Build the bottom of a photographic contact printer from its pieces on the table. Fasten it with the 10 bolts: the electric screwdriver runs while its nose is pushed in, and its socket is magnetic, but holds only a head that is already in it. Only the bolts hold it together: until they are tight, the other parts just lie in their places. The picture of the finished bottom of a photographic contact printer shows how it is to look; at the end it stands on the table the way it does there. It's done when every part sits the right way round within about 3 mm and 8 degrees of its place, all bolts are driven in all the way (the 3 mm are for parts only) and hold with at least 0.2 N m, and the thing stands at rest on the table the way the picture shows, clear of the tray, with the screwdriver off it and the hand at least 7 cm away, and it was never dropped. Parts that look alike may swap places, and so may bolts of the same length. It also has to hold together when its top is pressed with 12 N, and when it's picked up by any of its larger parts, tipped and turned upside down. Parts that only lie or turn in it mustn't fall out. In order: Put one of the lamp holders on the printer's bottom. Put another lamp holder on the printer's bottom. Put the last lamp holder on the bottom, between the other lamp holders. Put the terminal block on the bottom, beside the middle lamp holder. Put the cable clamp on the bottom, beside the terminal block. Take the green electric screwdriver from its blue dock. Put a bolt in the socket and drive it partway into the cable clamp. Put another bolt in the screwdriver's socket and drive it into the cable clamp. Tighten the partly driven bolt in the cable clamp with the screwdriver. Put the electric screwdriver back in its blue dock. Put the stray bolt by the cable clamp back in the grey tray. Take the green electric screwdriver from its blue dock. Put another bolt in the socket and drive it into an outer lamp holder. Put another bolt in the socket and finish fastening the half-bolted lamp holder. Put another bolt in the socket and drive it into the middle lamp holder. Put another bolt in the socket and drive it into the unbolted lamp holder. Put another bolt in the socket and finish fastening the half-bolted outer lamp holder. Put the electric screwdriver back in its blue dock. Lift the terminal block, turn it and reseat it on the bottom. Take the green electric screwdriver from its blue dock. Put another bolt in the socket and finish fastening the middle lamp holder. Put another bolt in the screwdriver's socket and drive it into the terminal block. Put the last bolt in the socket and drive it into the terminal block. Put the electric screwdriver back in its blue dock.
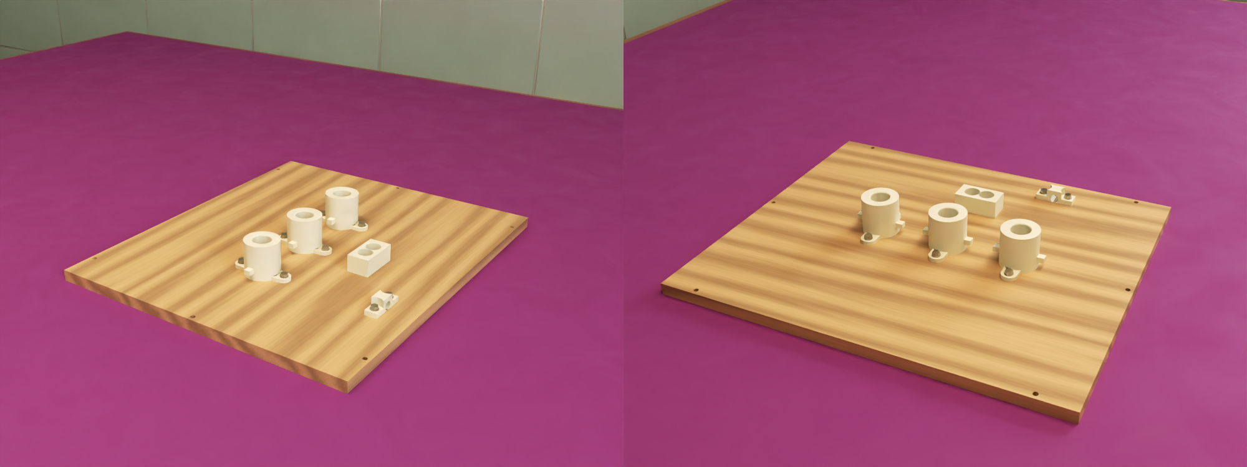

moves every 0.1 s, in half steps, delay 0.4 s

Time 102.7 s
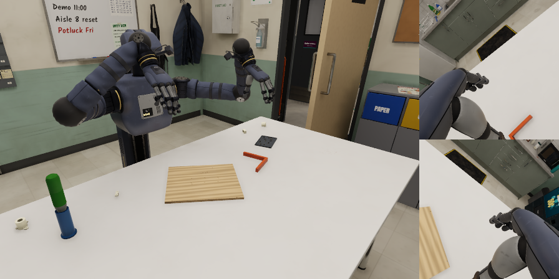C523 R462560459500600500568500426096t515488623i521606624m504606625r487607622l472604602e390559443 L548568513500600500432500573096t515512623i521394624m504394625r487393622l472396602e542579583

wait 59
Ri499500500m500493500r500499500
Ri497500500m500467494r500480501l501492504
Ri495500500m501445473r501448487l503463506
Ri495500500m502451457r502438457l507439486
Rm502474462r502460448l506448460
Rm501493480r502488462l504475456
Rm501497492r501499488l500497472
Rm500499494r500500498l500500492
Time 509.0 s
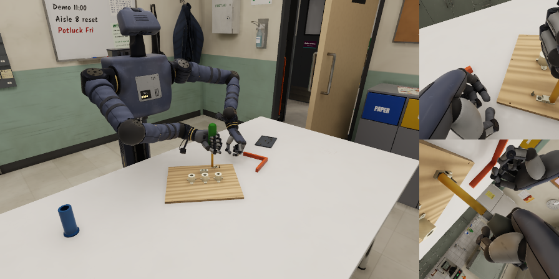C523 R509622501548509413586515549000t536562603i520534573m505533572r491528568l479527568e428587466 L526645530470591471432500573003t518466606i518440608m506457574r490460566l478461560e534571636

hold
hold
R500506500 L500500500
hold
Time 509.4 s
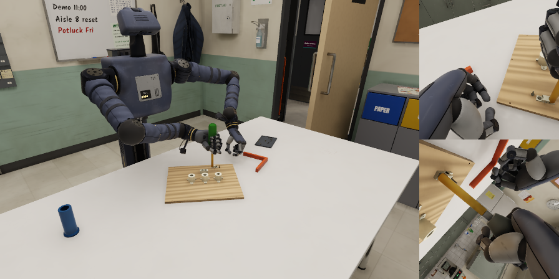C523 R509623501548509413586515549000t536562603i520535573m505533572r491528568l479528568e428587466 L526645530470591471432500573003t518466606i518440608m506457574r490460566l478461560e534571636

hold
Rl499511478
hold
hold
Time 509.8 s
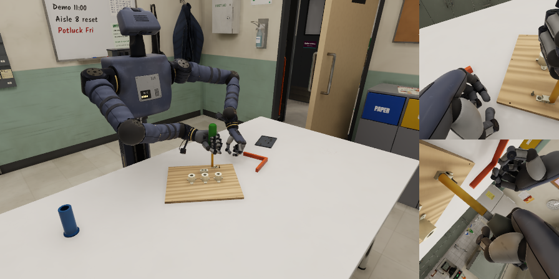C523 R510623501548509413586515549000t536562603i520534572m505533572r491528568l479528568e428587466 L526645530470591471432500573003t518466606i518440608m506457574r490460566l478461560e534571636

hold
hold
hold
Rm500512483
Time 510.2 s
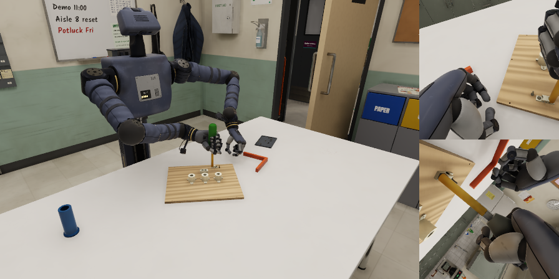C523 R510623501548509413586515549000t536562603i520534572m505533572r491528568l479527568e428587466 L526645530470591471432500573003t518466606i518440608m506457574r490460566l478461560e534571636

Rl500511478
hold
hold
Ri501509484
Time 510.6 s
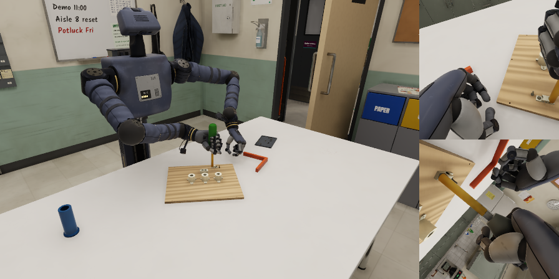C523 R510623501548509413586515549000t536562603i520534572m505533572r491528568l479527568e428587466 L526645530470591471432500573003t518466606i518440608m506457574r490460566l478461560e534571636

hold
hold
hold
hold
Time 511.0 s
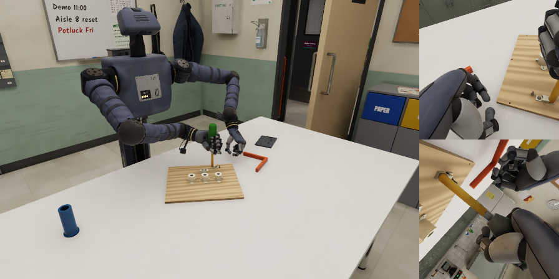C523 R510623501548509413586515549000t536562603i520534572m505533572r491528568l479527568e428587466 L526645530470591471432500573003t518466606i518440608m506457574r490460566l478461560e534571636

R498502501
R501500502499498498500
R502500504499490498500
R503500505499486498500
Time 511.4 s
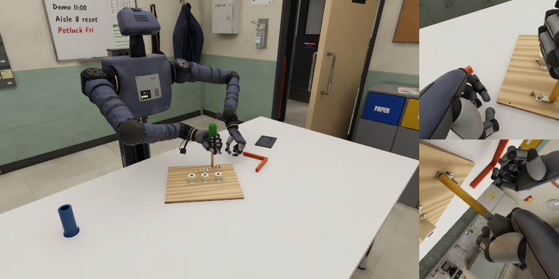C523 R510623501548509413586515549000t536562603i519534573m505533572r491528568l479527568e428587466 L526645530470591471432500573003t518466606i518440608m506457574r490460566l478461560e534571636

R502500504500490500500
R501498502500496500500
R501498502
R499496503
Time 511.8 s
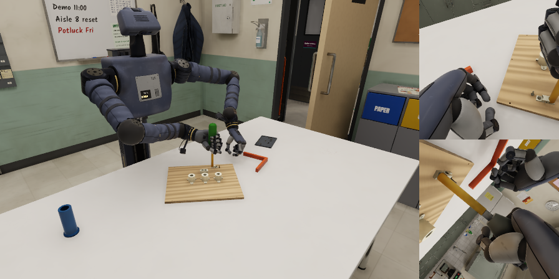C523 R510622501551509414584515552000t536562603i519534573m505533572r491528568l479527568e427586465 L526645530470591471432500573003t518466606i518440608m506457574r490460566l478461560e534571636

R498494501
R498492501502502499500i502509483
R498490501
R498490501
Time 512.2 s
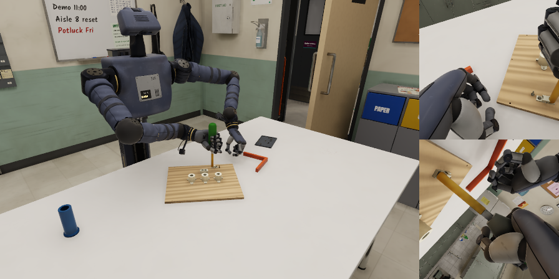C523 R511622501555508417582515555000t536562603i519534573m506533572r491528568l479527568e427585464 L526645530469591471432500573003t518466606i518440608m506457574r490460566l478461560e534571636

R500492500
hold
R500496500
hold
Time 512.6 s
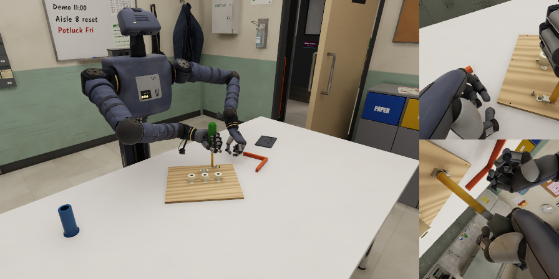C523 R510621502554508416582515555000t536562603i520534572m506533572r491528568l479527568e427585464 L526645530469591471432500573003t518466606i518440608m506457574r490460566l478461560e534571636

hold
hold
hold
hold
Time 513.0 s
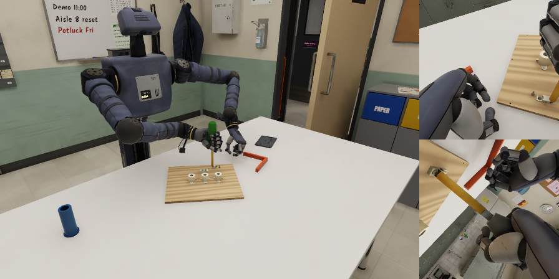C523 R510620502554508416582515555000t536562603i520534572m506533572r491528568l479527568e427584464 L526645530469591471432500573003t518466606i518440608m506457574r490460566l478461560e534571636

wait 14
Rl499511478
hold
hold
hold
Rr497516486
hold
hold
hold
hold
Rl500511478
hold
hold
Rr498516487
Rm499512483
hold
hold
hold
hold
hold
Rm500512483
Rr498516486
hold
hold
Rl499511478
hold
hold
hold
hold
hold
hold
hold
hold
Ri501509484
hold
Rl500511478
hold
hold
hold
hold
hold
hold
hold
hold
hold
hold
Ri502509483
hold
hold
R500496500
R501490502l499511478
R508488503
R521490501
R526496498
R524502499l500511478
R516508501
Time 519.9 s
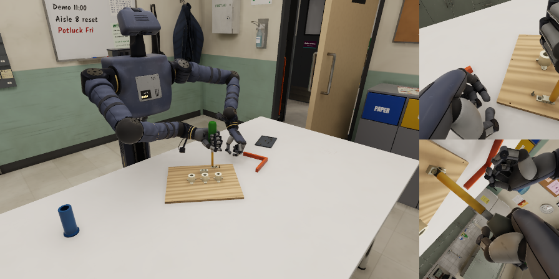C523 R510619502554508416582515555000t536562603i520534572m505533572r491528568l479528568e427584464 L526645530469591471432500573003t518466606i518440608m506457574r490460566l478461560e534571636

R509508500
R506506499
R508502498e507492501
R510500497l499511478
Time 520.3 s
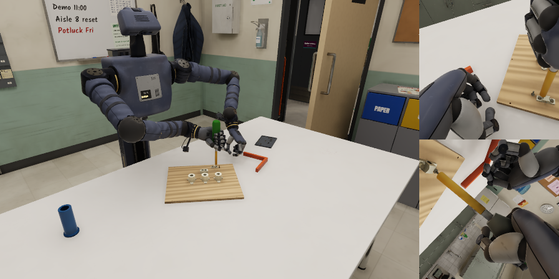C523 R515619501554508416583515554000t536562603i520534572m505533572r491528568l479527568e429584465 L526645530469591471432500573003t518466606i518440608m506457574r490460566l478461560e534571636

R512496496
R509494500
R507488501l500511478
R503482501
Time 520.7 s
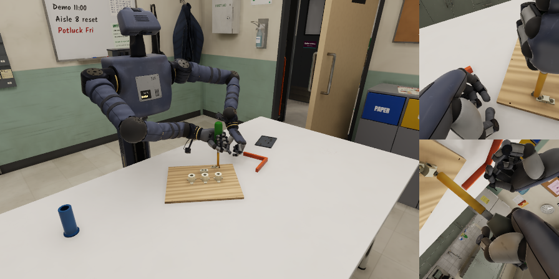C523 R517621501554508416582515555000t536562603i520534572m505533572r491528568l479528568e430584466 L526645530469591471432500573003t518466606i518440608m506457574r490460566l478461560e534571636

R500480500l499511478
R500484500
R500490500
hold
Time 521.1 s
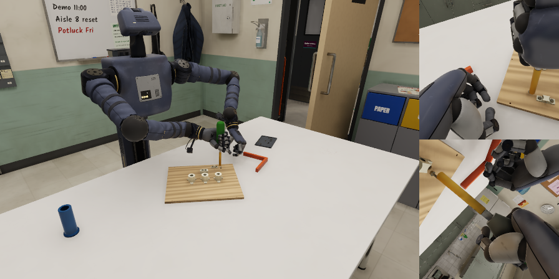C523 R520619501554508416582515555000t536562603i520534572m505533572r491528568l479527568e431583467 L526645530469591471432500573003t518466606i518440608m506457574r490460566l478461560e534571636

R498498501
hold
Rl500511478
hold
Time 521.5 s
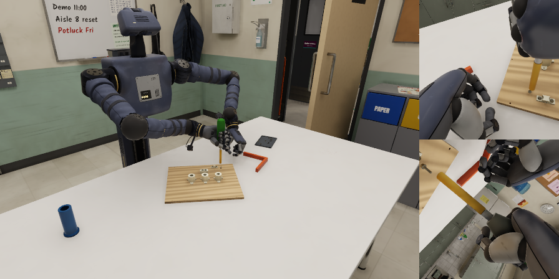C523 R520617501554508416582515555000t536562603i520534572m505533572r491528568l479527568e431582466 L526645530469591471432500573003t518466606i518440608m506457574r490460566l478461560e534571636

hold
hold
hold
hold
hold
hold
hold
Rm500512483
hold
Ri501509483
hold
hold
hold
hold
hold
hold
hold
Rl499511478
hold
hold
hold
hold
hold
hold
hold
hold
hold
Ri502509484
hold
Rl500511478
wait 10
Rm499512483
hold
L499500498500502500500
R498488501 L495498494501506497500
R497476499i501509483l499511478 L491496487503512492500
R497462495 L485492476502520487500
R494454488501504502500m500512483 L480490465503528485500
R483452471501510502500e493470481 L472488456506536481500
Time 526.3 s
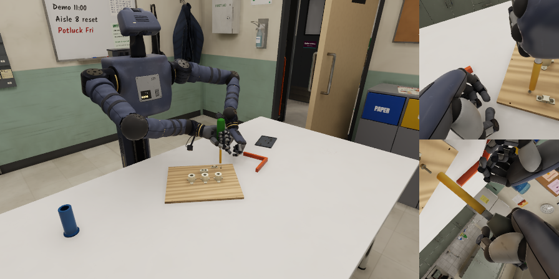C523 R520617501554508416582515555000t536562603i520535573m505533572r491528568l479528568e431582466 L526645530469591471432500574003t518466606i518440608m506457574r490460566l478461560e534571636

R470458450502518499500 L470488450506542477500
R457470430502524499500i502509483 L471488452504540478500e520494442
R445482416501530502500 L473490460504534482500
R438488406501534502500e457492468 L481492472502524487500
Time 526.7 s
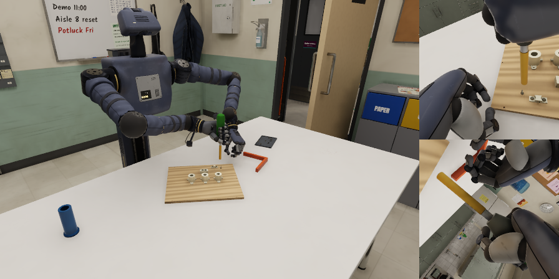C523 R519610500553508416583515554000t536562603i519534572m505533572r491528568l479527568e431578464 L523644525473594477444504582003t518466606i518440608m506457574r490460566l478461560e536572631

R433492402500536500500l500511478 L487496484503516492500
R426492405500536500500 L495498494
R419494414501536502500e447496471
R411494424503536501500
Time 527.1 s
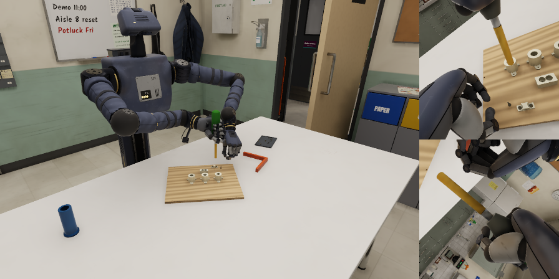C523 R510603486539508408591515540000t536562603i520534572m505533572r491528568l479527568e424575458 L518642516483598487470507595003t518466606i518440608m506457574r490460566l478461560e540571619

R405494434502536499500 L498498501
R398492438500534500500e439496478
R395490437500534500500
R394490438500534500500
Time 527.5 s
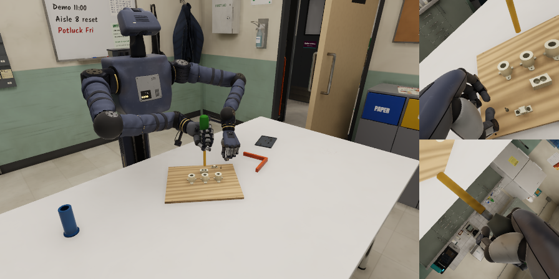C523 R494602465514508401598515516000t536562603i520534572m505533572r491528568l479528568e413574451 L517642514485598490477507597003t518466606i518440608m506457574r490460566l478461560e541571616

R393492441500534500500r498516487e428492483
R394492444500534500500
R399492449502534499500e423504495
R405496459503530501500l499511478e411550510
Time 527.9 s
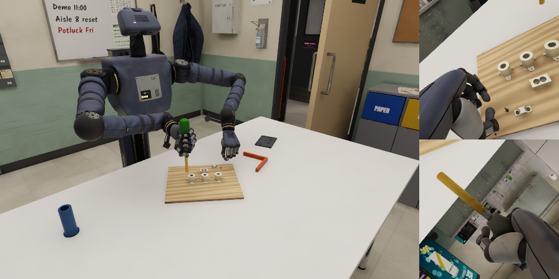C523 R472600451490508401599515492000t536562603i520534572m505533572r491528568l479528568e399573446 L516642514485598489477507597003t518466606i518440608m506457574r490460566l478461560e541571616

R411498467500526500500e405574525
R409500473500524500500e405574534
R400494477500524500500e404558541
R391494480500526500500e401546544
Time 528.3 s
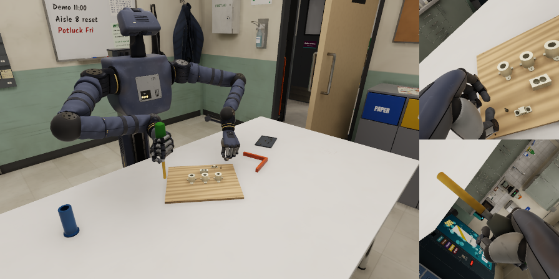C523 R448599439467508406594515468000t536562603i520534572m505533572r491528568l479528568e383572443 L516642514485598489477507597003t518466606i518440608m506457574r490460566l478461560e541571616

R389492481500526500500e404528545
R389494481500526500500e409508543
R387496482500526500500e410484535
R390496483499526498500r498516486e416464530
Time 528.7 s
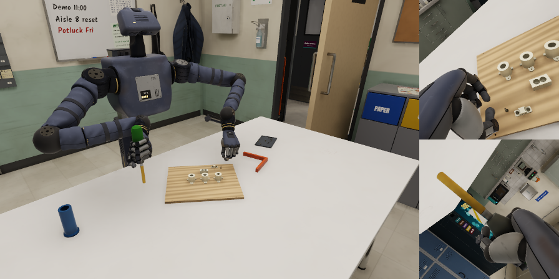C523 R428599434451509414586515452000t536562603i520534572m505533572r491528568l479527568e362587450 L516642514485598489477507597003t518466606i518440608m506457574r490460566l478461560e541571616

R402496485499524498500e428454526
R423496490500520500500
R448498495502514499500e464468514
R470498498501508497500
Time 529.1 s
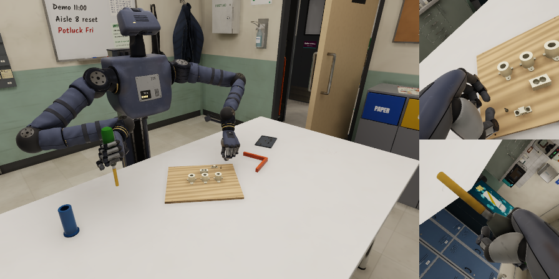C523 R403598430435508424576516437000t536562603i520534572m505533572r491528568l479527568e341588459 L516642514485598489477507597003t518466606i518440608m506457574r490460566l478461560e541571616

R487498500l500511478
hold
hold
hold
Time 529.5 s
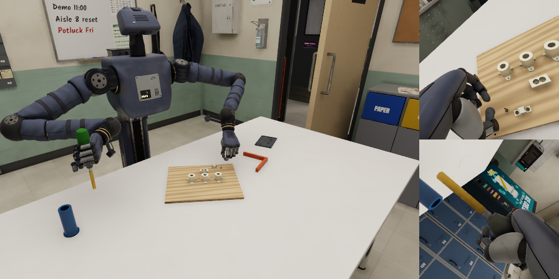C523 R385597428425507434566515427000t536562603i520534572m505533572r491528568l479527568e329579463 L516642514485598490477507597003t518466606i518440608m506457574r490460566l478461560e541571616

hold
hold
hold
hold
hold
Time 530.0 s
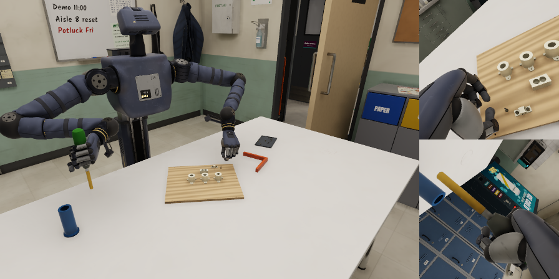C523 R384597428424508435565515426000t536562603i520534572m505533572r492528568l479528568e328578464 L516642514485598490477507597003t518466606i518440608m506457574r490460566l478461560e541571616

hold
hold
Rl499511478
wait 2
R498498496
R492498488
R484498474
R475498457502500499500
R469498444i501509483
R467498441502500499500
R468500442504500498500
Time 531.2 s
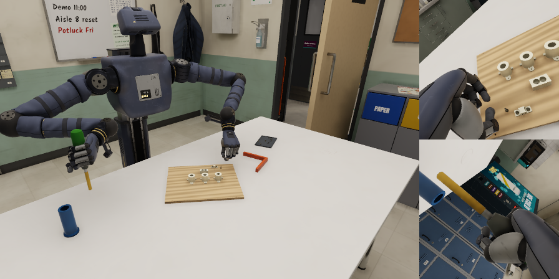C523 R382597426424508435565515426000t536562603i520534572m505533572r492528568l479527568e327576464 L516642514485598490477507597003t518466606i518440608m506457574r490460566l478461560e541571616

R468502447
R473506457
R485512476
R493520490
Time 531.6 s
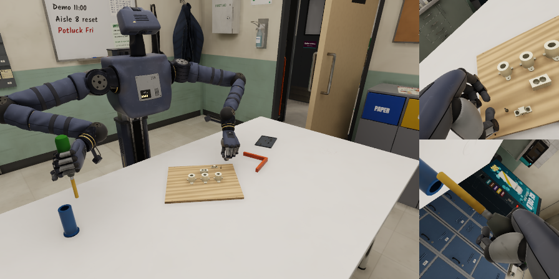C523 R376597414424508436565516425000t536562603i519534572m505533572r492528568l479527568e322564464 L516642514485598489477507597003t518466606i518440608m506457574r490460566l478461560e541571616

R499530498
R500536500l500511478
R500544500
R500548500
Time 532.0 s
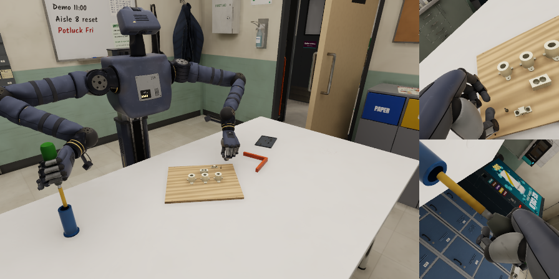C523 R371600406424508436565516425000t536562603i519534572m505533572r492528568l479527568e321556465 L516642514485598490477507597003t518466606i518440608m506457574r490460566l478461560e541571616

R500540500r497516487
R501526502
R501510502
hold
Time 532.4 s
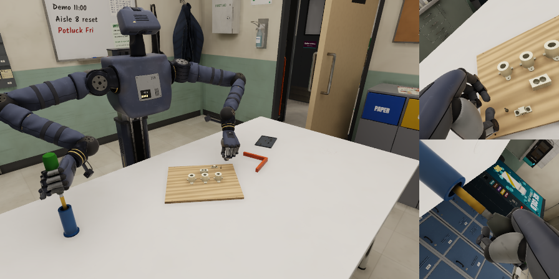C523 R371609406424509436565516426000t536562603i519534572m505533572r492528568l479528568e321562465 L516642514485598490477507597003t518466606i518440608m506457574r490460566l478461560e541571616

hold
hold
Ri502509483
Rm500512483r498516486
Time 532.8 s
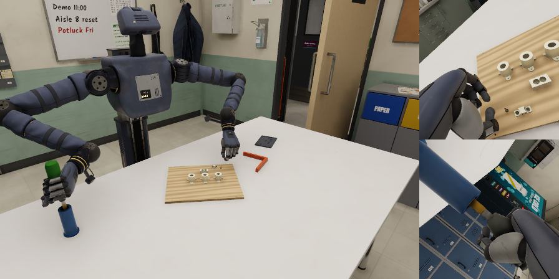C523 R371614406424508436565516426000t536562603i519534572m505533572r491528568l479528568e322567465 L516642514485598490477507597003t518466606i518440608m506457574r490460566l478461560e541571616

hold
hold
Rl499511478
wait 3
R501500502l500511478
R501504502
R500512500r498516487
R498520501
R498526501
R499526503
R501522502l499511478
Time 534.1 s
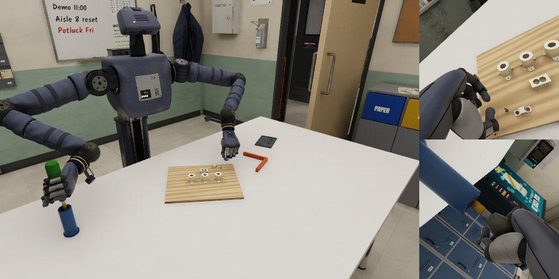C523 R371614406424509435565516426000t536562603i520534572m506533572r491528568l479528568e322567465 L516642514485598490477507597003t518466606i518440608m506457574r490460566l478461560e541571616

R500518500
R500514500
R498510501
R501506502
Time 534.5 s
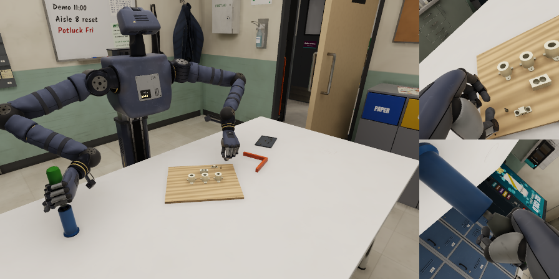C523 R371619406424508435565516426000t536562603i520534572m506533572r491528568l479528568e323571466 L516642514485598490477507597003t518466606i518440608m506457574r490460566l478461560e541571616

hold
R501498502
hold
hold
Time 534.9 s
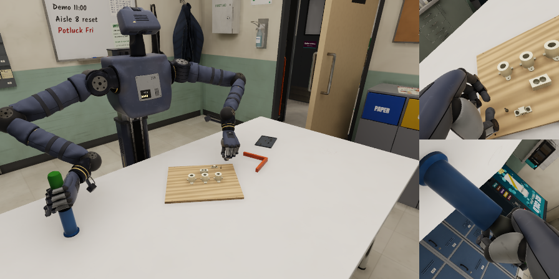C523 R371623406424508436565516426000t536562603i520534572m506533572r491528568l479527568e323574466 L516642514485598490477507597003t518466606i518440608m506457574r490460566l478461560e541571616

hold
Rt499501501i501503498m500506493r499509491l499508489
Rt497489511i501502519m500503502r499505498l499507490
Rt493465521i502521545m499517532r499507517l500503501
Rt483439518i503557550m499546548r497528545l498516528
Rt482442508i501564531m498566543r496566549l494550538
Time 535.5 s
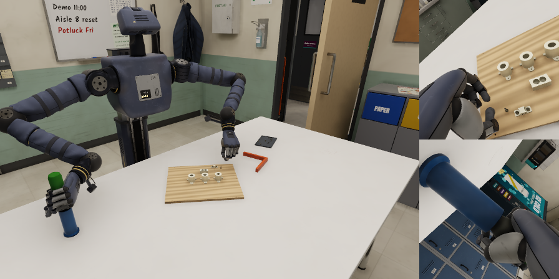C523 R371623406424509435565516426000t536562603i520534572m506533572r491528568l479527568e323574466 L516642514485598490477507597003t518466606i518440608m506457574r490460566l478461560e541571616

Rt487460499i500547505m499554519r498567531l493566526
Rt494482496i499520496m500528502r500546506l496551504
Rm500510499r500519498l500523494
Rl501510496
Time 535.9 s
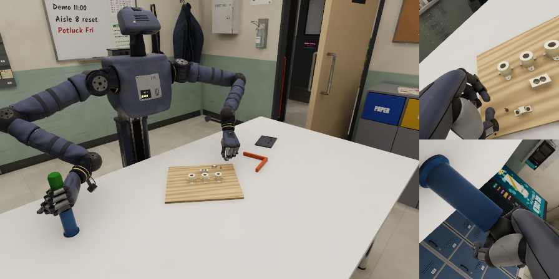C523 R371623406424509435565516426011t529528625i522558620m505550607r490536592l478532579e323574466 L516642514485598489477507597003t518466606i518440608m506457574r490460566l478461560e541571616

Rr500503499
R502500504l500504498
R507500510
R515500517
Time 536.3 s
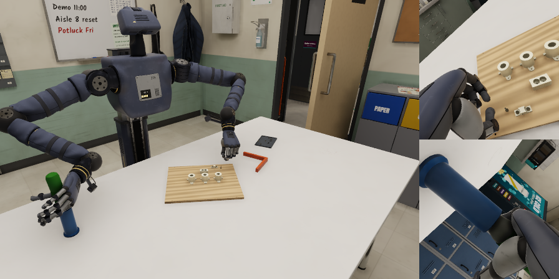C523 R371623406424509435565516426096t516488623i521602625m504604625r488604622l471598606e323574466 L516642514485598489477507597003t518466606i518440608m506457574r490460566l478461560e541571616

R526500525
R540500533
R549502542
R553502545
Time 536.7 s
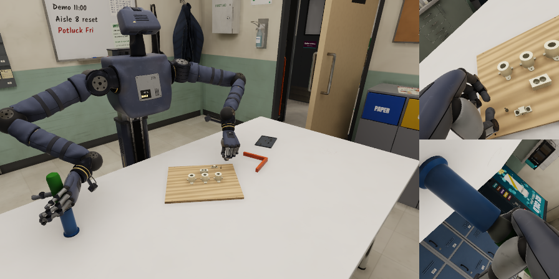C523 R372623407424509436565516426096t515488623i521602626m504606625r488607621l472604603e324575466 L516642514485598489477507597003t518466606i518440608m506457574r490460566l478461560e541571616

R553500545
R548500540
R540500533
R529500525
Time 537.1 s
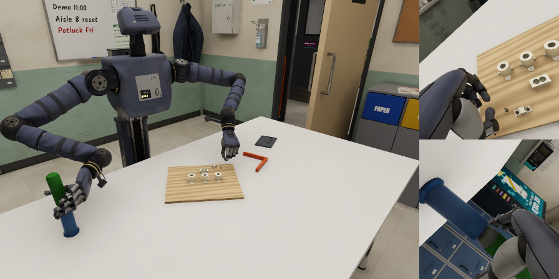C523 R379623413424509435565516426096t515488623i521602626m504606625r488607621l471604602e327583467 L516642514485598489477507597003t518466606i518440608m506457574r490460566l478461560e541571616

R519500519
R512498510
hold
R500500500
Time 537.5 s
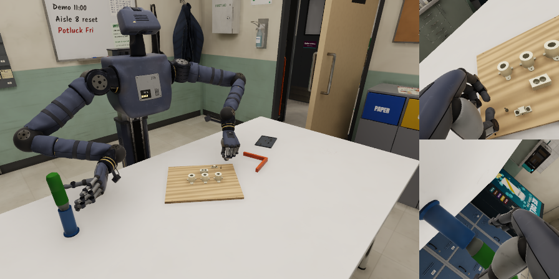C523 R390623422424509435565516426096t515488623i521602626m504606625r488607621l471604602e334594468 L516642514485598489477507597003t518466606i518440608m506457574r490460566l478461560e541571616

hold
hold
hold
hold
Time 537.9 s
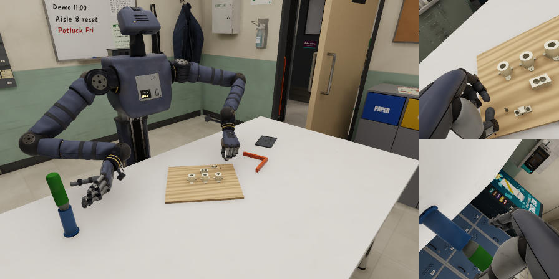C523 R393623424424509435565516426096t515488623i521602626m504606625r488607621l471604602e336598469 L516642514485598489477507597003t518466606i518440608m506457574r490460566l478461560e541571616

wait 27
L497502499501500497500
L496506500503500489500
L490512498510502479500
L485518497515502468500
R500500500 L482524496516500462500
L484526495515500463500
L489526497512500471500
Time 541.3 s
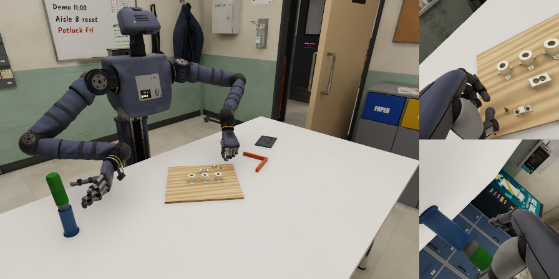C523 R392623424424509435565516426096t515488623i521602625m504606625r488607621l471604602e336598469 L516642514489599491477507597003t518466606i518440608m506457574r490460566l478461560e541571615

L493524499507500483500
L496520500
L500518500
L500514500
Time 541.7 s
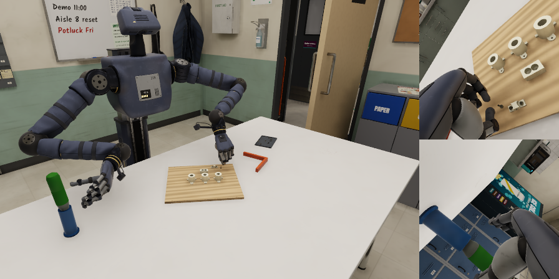C523 R392623424424509435565516426096t515488623i521602625m504606625r488607621l471604602e336598469 L514647513513599501479502598003t518466606i518440608m506457574r490460566l478461560e540577605

L500508500
hold
hold
L500500500t500499500i500501500
